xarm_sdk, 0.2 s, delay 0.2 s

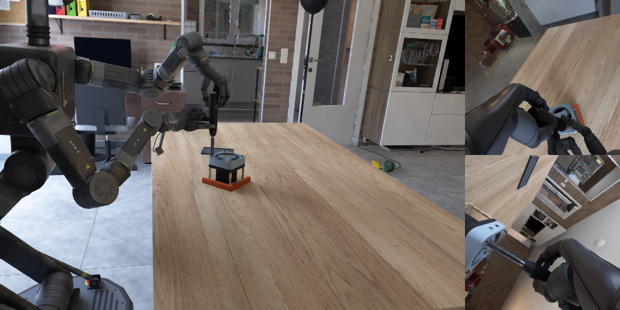R 549 30 221, 97 -24 -2, 24 97 2, 23, tips 14 27 124, 24 65 125, 6 65 125, -10 43 56, -22 42 51. L 552 24 296, -2 3 -100, -88 48 3, 25, tips 15 -25 124, 24 -64 125, 6 -67 125, -10 -43 56, -22 -42 51. Base. Camera 339 -1270 536, 21 93 -31, 98 -20 5
right.set_servo_cartesian([549.4, 29.6, 220.8, 143.2, 88.3, 129.3])
right.set_gripper_position(202)
right.move_thumb(14.1, 27.3, 123.8)
right.move_index(24.3, 65.0, 125.5)
right.move_middle(5.5, 65.2, 124.7)
right.move_ring(-10.3, 43.1, 56.1)
right.move_little(-21.7, 41.5, 51.2)
left.set_servo_cartesian([552.5, 23.7, 296.3, 178.3, 0.9, -118.4])
left.set_gripper_position(225)
left.move_thumb(15.0, -25.0, 124.0)
left.move_index(23.7, -63.8, 125.4)
left.move_middle(6.5, -67.2, 124.6)
left.move_ring(-10.1, -43.4, 55.8)
left.move_little(-21.7, -41.6, 51.2)
base.move(0.0, 0.0, 0.0)

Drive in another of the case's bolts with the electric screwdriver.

right.set_servo_cartesian([549.5, 28.8, 217.4, 151.7, 88.2, 137.8])
right.set_gripper_position(71)
right.move_thumb(17.9, 59.9, 110.1)
right.move_index(21.6, 48.7, 120.7)
right.move_middle(4.9, 45.9, 114.7)
right.move_ring(-10.4, 43.4, 55.9)
right.move_little(-21.0, 40.7, 51.8)
left.set_servo_cartesian([553.1, 24.4, 293.0, 178.2, 0.9, -118.4])
left.set_gripper_position(94)
left.move_thumb(18.1, -57.4, 111.4)
left.move_index(21.0, -46.4, 119.2)
left.move_middle(5.8, -49.5, 117.8)
left.move_ring(-10.3, -43.7, 55.6)
left.move_little(-21.1, -40.8, 51.8)
base.move(0.0, 0.1, 0.0)
